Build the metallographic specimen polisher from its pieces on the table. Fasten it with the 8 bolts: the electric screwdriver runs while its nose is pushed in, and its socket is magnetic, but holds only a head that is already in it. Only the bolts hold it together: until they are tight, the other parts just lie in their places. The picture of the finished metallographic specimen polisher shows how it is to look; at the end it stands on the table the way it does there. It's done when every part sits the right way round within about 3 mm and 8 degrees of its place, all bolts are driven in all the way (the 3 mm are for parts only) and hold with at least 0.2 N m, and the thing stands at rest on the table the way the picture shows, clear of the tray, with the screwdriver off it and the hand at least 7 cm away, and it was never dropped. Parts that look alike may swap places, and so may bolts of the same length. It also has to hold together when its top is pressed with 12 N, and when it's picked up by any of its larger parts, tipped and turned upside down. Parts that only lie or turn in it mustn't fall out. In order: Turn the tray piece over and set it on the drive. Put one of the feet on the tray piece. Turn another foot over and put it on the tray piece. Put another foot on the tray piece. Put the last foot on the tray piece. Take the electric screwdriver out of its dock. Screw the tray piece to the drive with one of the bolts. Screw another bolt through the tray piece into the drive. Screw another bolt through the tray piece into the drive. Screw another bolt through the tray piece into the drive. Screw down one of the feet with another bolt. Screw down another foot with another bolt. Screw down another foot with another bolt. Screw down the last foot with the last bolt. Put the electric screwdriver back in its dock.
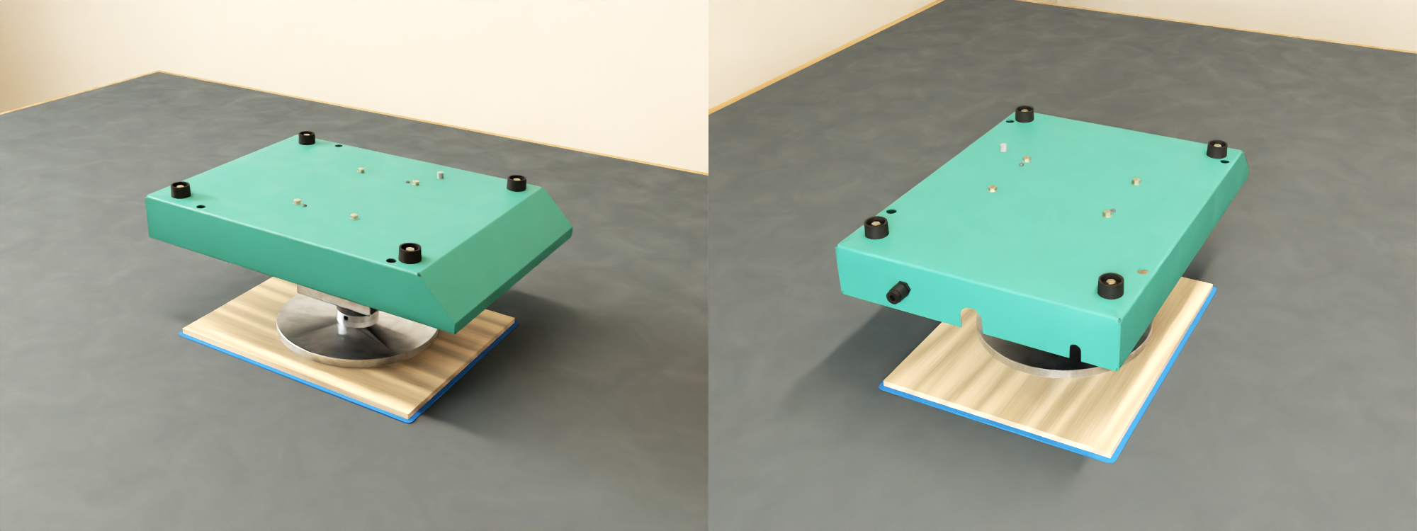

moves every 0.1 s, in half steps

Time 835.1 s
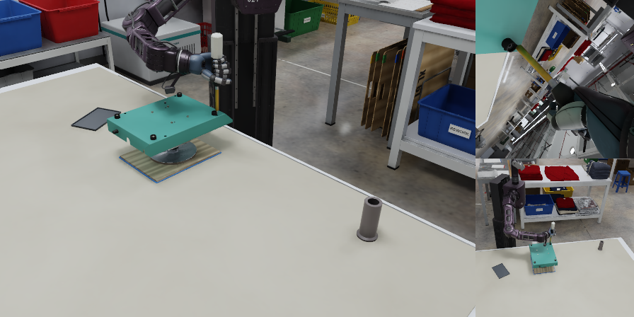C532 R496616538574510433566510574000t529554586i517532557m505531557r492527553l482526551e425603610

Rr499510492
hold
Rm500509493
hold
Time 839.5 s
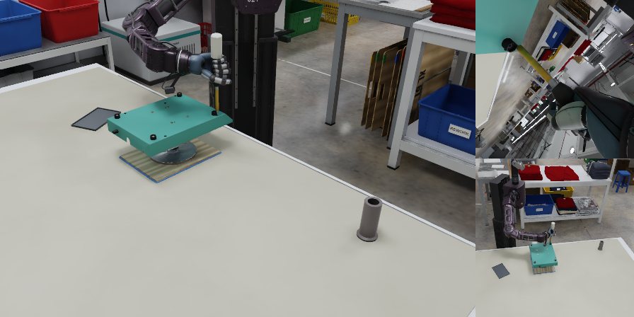C532 R496616538574509433566510574000t529554586i517532556m505530557r492527553l482526551e425603610

hold
hold
hold
hold
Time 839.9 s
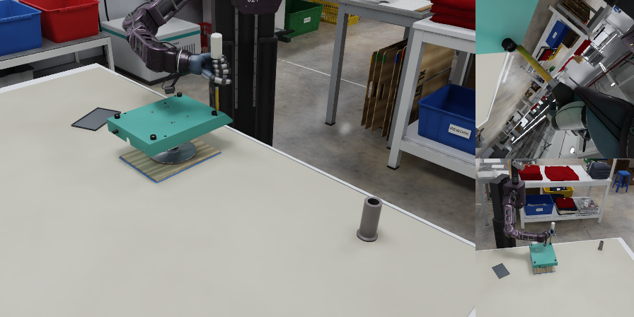C532 R496616538574509433566510574000t529554586i517532556m505530557r492527553l482526551e425603610

hold
Rr499511493
hold
hold
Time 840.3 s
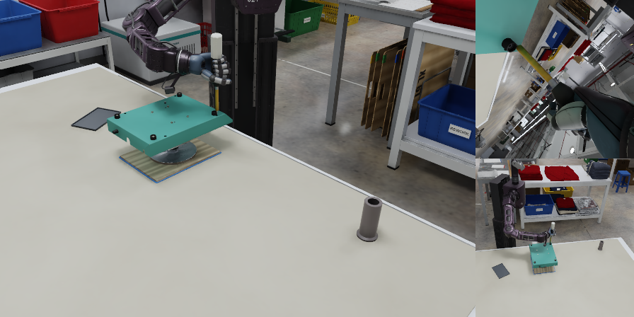C532 R496616538574509433566510574000t529554586i517532556m505530557r493527553l482526551e425603610

hold
hold
hold
hold
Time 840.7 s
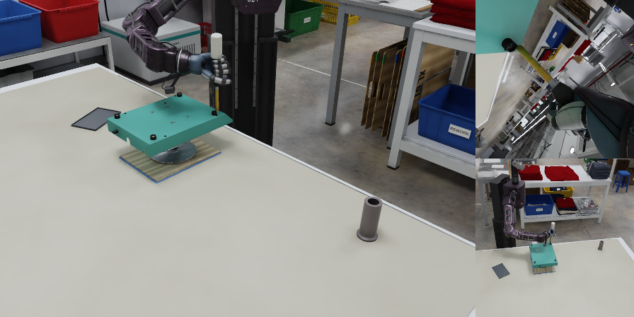C532 R496616538574509433566510574000t529554586i517532557m505530557r493527553l482526551e425603610

hold
Rr498510492
hold
hold
